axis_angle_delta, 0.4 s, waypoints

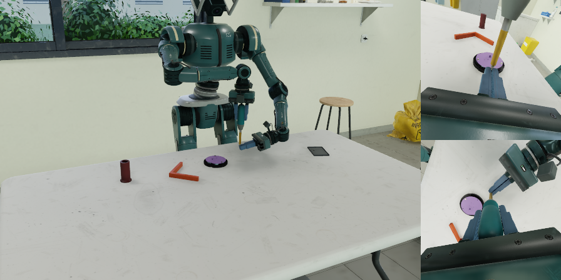R 429 -21 977, 0 0 -100, 63 78 0, 33. L 430 -9 830, -16 -96 -24, -99 16 2, 2. Base. Camera 1942 -875 1491, -85 40 -34, 42 91 1

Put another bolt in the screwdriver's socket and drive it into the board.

right position: 0.0 0.0 -0.3; rotation: 0.00 0.01 -1.00 5.5; gripper: 1.5
left position: 0.0 0.0 0.0; gripper: 0.0
base: 0.0 0.0 0.0
